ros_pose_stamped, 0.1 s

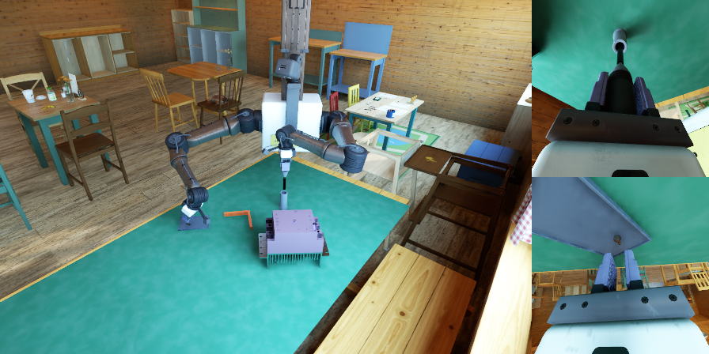R 426 -494 52, -18 -43 -88, 92 -40 0, 17. L 257 -29 252, -1 1 -100, -99 -11 1, 37. Base. Camera 1611 -75 1024, -85 -3 -53, -4 100 0
right_pose: {position: {x: 0.4260, y: -0.4945, z: 0.0518}, orientation: {x: 0.811, y: 0.531, z: -0.202, w: 0.135}}
right_gripper: {position: 0.0166}
left_pose: {position: {x: 0.2570, y: -0.0287, z: 0.2516}, orientation: {x: -0.746, y: 0.666, z: 0.006, w: 0.002}}
left_gripper: {position: 0.0366}
base: {forward: 0.0000, left: 0.0000, turn_left: 0.000}

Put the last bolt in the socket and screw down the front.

right_pose: {position: {x: 0.4263, y: -0.4943, z: 0.0641}, orientation: {x: 0.812, y: 0.531, z: -0.203, w: 0.134}}
left_pose: {position: {x: 0.2572, y: -0.0290, z: 0.2528}, orientation: {x: -0.746, y: 0.666, z: 0.006, w: 0.002}}
left_gripper: {position: 0.0000}
base: {forward: 0.0001, left: 0.0001, turn_left: 0.000}
